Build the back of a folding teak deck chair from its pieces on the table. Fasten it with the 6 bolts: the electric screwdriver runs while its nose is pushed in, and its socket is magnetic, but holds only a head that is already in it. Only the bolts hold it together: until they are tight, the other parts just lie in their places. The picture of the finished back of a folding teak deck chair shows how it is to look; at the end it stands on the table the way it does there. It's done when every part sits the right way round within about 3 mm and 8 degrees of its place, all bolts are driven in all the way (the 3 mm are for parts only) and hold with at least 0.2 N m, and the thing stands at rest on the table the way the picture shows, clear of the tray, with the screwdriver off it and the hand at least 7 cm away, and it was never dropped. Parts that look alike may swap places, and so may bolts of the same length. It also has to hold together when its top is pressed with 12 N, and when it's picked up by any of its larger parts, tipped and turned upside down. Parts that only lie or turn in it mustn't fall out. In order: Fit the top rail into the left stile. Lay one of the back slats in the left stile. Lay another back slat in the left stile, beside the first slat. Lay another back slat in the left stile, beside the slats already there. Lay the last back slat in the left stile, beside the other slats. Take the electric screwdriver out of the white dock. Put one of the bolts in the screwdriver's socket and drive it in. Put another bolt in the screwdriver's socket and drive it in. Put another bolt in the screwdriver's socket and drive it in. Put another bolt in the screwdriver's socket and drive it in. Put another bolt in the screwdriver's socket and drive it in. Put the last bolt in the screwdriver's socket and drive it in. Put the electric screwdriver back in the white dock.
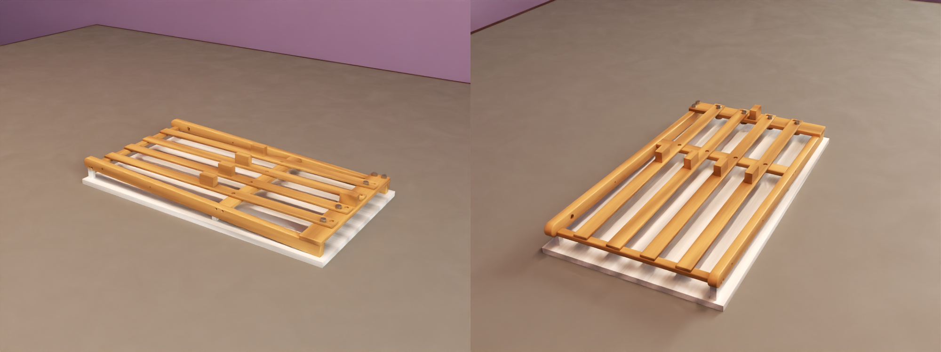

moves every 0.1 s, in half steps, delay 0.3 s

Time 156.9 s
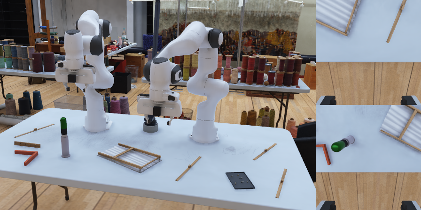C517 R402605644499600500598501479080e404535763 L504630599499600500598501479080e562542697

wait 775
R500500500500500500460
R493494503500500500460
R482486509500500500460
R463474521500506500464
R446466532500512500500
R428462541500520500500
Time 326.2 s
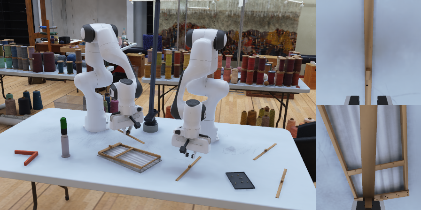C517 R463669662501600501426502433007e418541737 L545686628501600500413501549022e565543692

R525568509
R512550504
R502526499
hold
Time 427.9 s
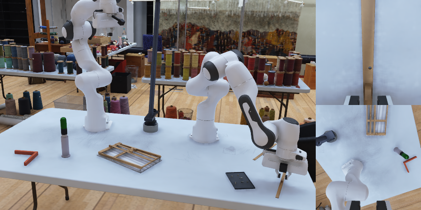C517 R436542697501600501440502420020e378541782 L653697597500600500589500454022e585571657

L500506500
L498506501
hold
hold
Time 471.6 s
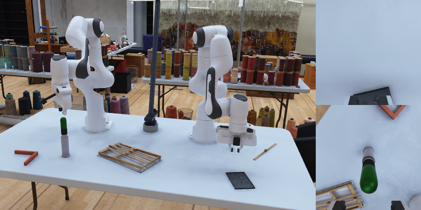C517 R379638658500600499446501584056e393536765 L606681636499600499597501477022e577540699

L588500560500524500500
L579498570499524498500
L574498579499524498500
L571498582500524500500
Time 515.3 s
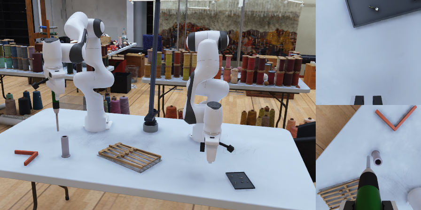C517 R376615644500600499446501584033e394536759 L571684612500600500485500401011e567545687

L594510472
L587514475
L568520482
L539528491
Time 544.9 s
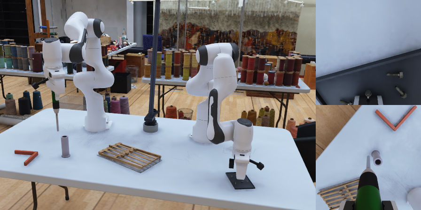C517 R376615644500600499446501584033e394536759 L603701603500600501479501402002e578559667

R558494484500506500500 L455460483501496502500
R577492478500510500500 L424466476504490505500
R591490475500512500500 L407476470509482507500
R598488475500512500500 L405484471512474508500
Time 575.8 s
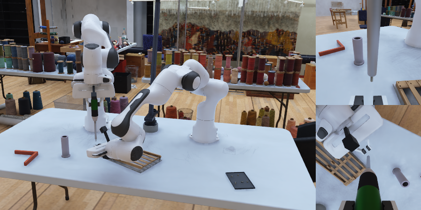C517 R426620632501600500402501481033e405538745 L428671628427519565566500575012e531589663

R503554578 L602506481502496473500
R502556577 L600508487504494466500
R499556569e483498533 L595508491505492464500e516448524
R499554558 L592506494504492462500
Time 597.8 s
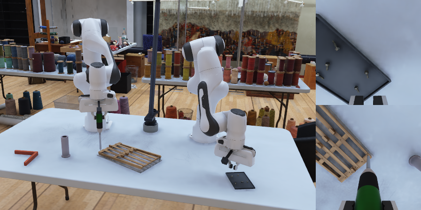C517 R426647660501600500402501481033e400536758 L596690608501600499423501564012e561553676

hold
R503500501 L500504500
R503502501 L500512500
R503504501 L500520500
L502524499
R500502500 L502528499
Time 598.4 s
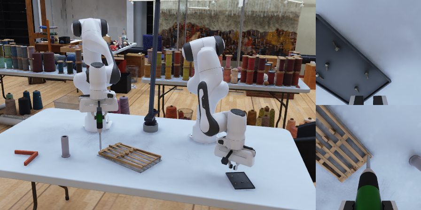C517 R426647660501600500402501481033e400536758 L596691608501600499423501564012e561554676

R500502500 L502530499500502500500
R500504500 L500526500
L501520502
R500502500 L501512502
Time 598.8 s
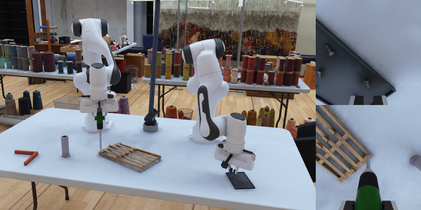C517 R427648660501600500402501481033e400536758 L596696608501600500423501564012e560557672

R500502500 L502508499
hold
R500500500 L498504501
L500502500
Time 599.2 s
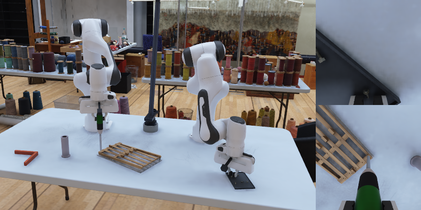C517 R427649660501600500402501481033e400536757 L596700608501600500424501565012e561559669

hold
L500502500500500500488
hold
hold
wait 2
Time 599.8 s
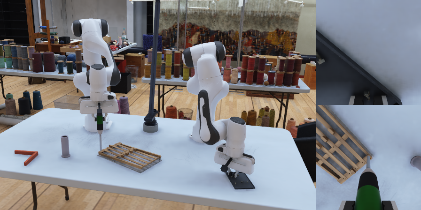C517 R427649660501600500402501481033e401536757 L596700608501600500424501565012e561560669

hold
hold
hold
hold
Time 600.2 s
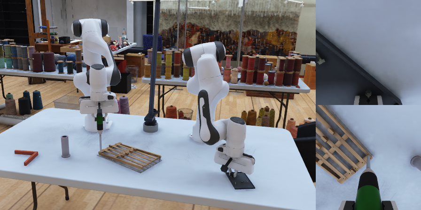C517 R427649660501600500402501481033e401536757 L596701608501600499424501565001e561560669

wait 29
R500500500 L500494500
R500502500 L498480501
R500506500 L486464501499500503500
R500506500 L462454502498502505500
R500506500 L439452504496504512500
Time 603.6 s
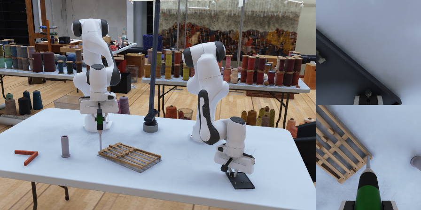C517 R427649660501600500402501481033e401536757 L596700608501600500424501565002e561560669

R500508500 L424456508494510522500
R500510500 L420464510490512530500
R500510500 L421468507489514532500
R500510500 L423472506487514533500
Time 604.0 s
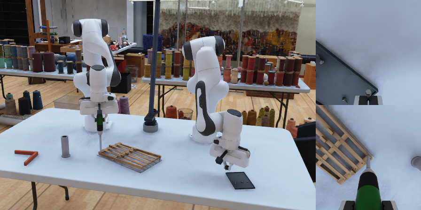C517 R427650660501600500402501481033e401536756 L587691609495600497425498566002e561553676

L424470508487514533500
L425470510485514534500
L425470510485512534500
L425472510483512534500
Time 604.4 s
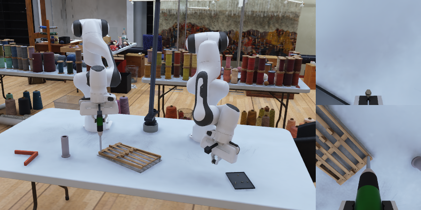C517 R427651660501600500402501481033e401536755 L571684610473596490434489574002e566547684

L422468509483512533500
R499508503 L421468507483512533500
L423470506483512533500
R499506503 L423472506481512533500
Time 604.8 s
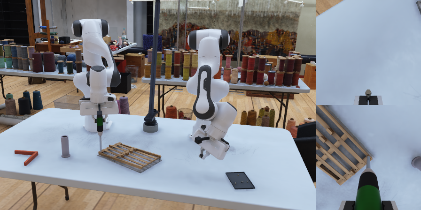C517 R427651660501600500402501481033e401536755 L555678612450585483444484581002e569544690

L423468506480510531500
L423466506480508531500
R500508500 L423468506478508532500
L421468507478508532500
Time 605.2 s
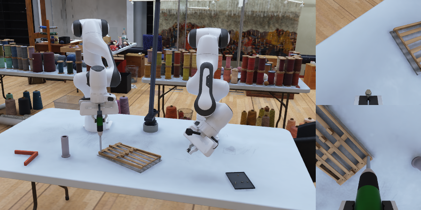C517 R427651660501600500402501481033e401536755 L538671614432569477455484588002e569542693

R500508500 L421468507477508530500
R501508502 L425468506477506530500
L426470508476506531500
R501508502 L426472509477504530500
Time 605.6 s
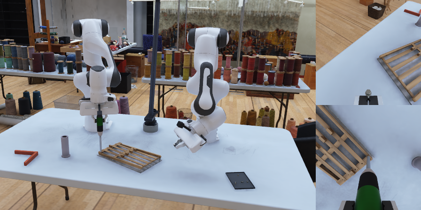C517 R427651660501600500402501481033e401536755 L522664615417549473463489592002e569542694

L425470510482504526500
L433472509486502518500
L448478505
L468488502498500505500
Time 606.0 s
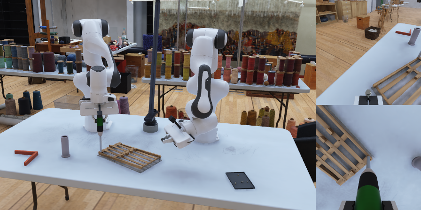C517 R427651660501600500402501481033e401536755 L506658617409527470468498595002e566543693

hold
R498508501
hold
hold
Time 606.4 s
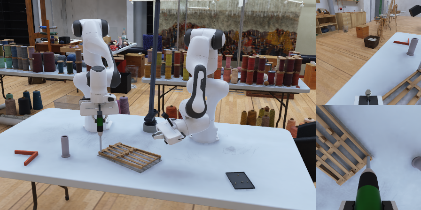C517 R427652660501600500402501481033e401536755 L497654618407519469469500595002e564543693

R501508502
hold
hold
hold
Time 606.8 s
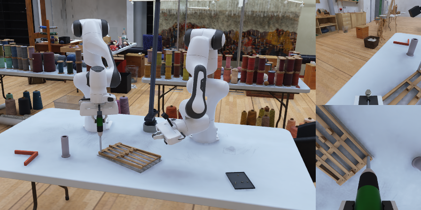C517 R427652660501600500402501481033e401536755 L497654618407519469469500595002e564543693

hold
hold
R499508503
hold
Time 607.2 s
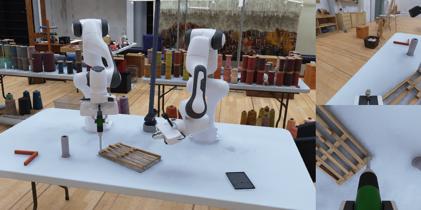C517 R427652660501600500402501481033e401536755 L497654618407519469469500595002e564543693

hold
R500508500
hold
hold
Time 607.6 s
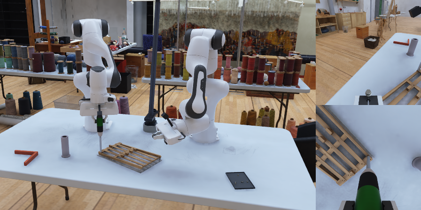C517 R427652660501600500402501481033e401536755 L497654618407519469469500595002e564543693

hold
R501508502
hold
hold
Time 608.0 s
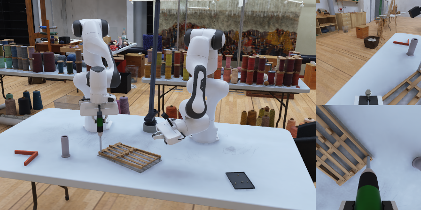C517 R427652660501600500402501481033e401536754 L497654618407519469469500595002e564543693

hold
hold
R498508501
hold
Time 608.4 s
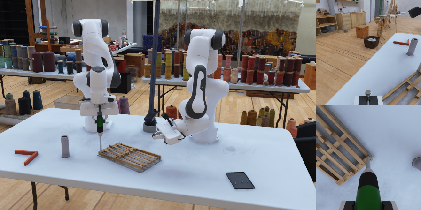C517 R427652660501600500402501481033e402536754 L497654618407519469469500595002e564543693

hold
hold
hold
hold
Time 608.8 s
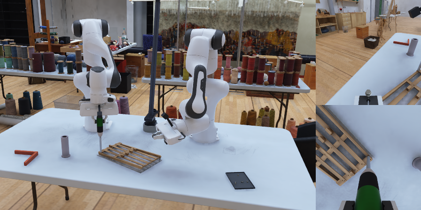C517 R427652660501600500402501481033e402536754 L497654618407519469469500595002e564543693

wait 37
R501506502
R501502502
R501498502
R501498502
R508500499501500504500
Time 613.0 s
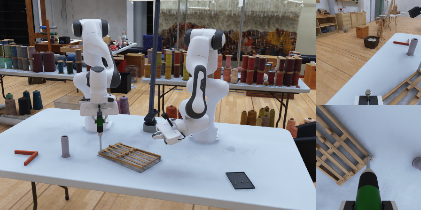C517 R427652660501600500402501481033e401536754 L497654618407519469469500595002e564543693

R520500492504500509500
R531500486507500517500
R538502481508500520500
R542504481509500522500
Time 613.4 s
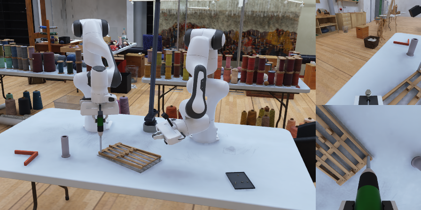C517 R428651659498600501402499482033e402536755 L497654618407519469468500595002e564543693

R547508482509500524500
R547510482509498524500
R547512482511498523500
R539512485509500518500
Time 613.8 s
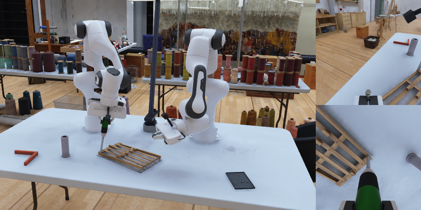C517 R435652656481598508403482482033e407537746 L497654618407519469469500595002e564543693

R531510490506500515500
R519504495504500509500
R510498498
R504486499503500501500
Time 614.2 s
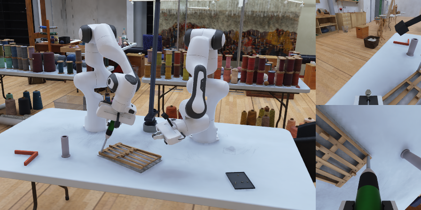C517 R444655653463592515408466479033e416542734 L497654618407519469469500595002e564543693

R500476500
R509462494499500498500
R526446485497500493500
R546434474495500487500
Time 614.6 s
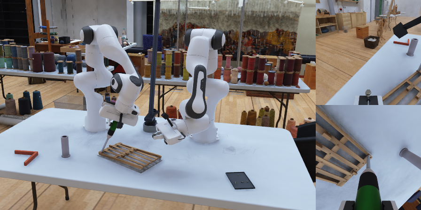C517 R446654652460590517409464478033e418543732 L497654618407519469469500595002e564543693

R557430465492500480500
R564428460491500476500
R565428457487500473500
R564428456487500473500
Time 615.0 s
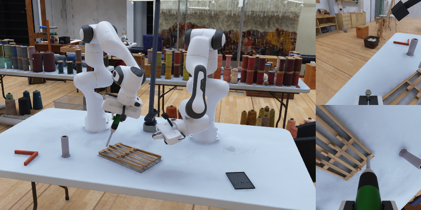C517 R452642649467593514407470479033e417542735 L497654618407519469469500595002e564543693

R564430454489500472500
R566430455490500474500
R567430457489500477500
R565428457491500482500
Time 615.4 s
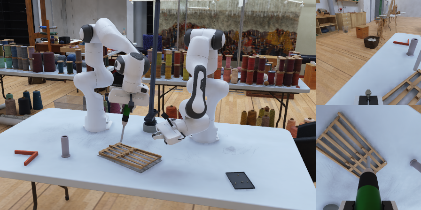C517 R466628640485599506403487481033e417542736 L497654618407519469469500595002e564543693

R565428457496500489500
R565430457
R565430457
R561436457
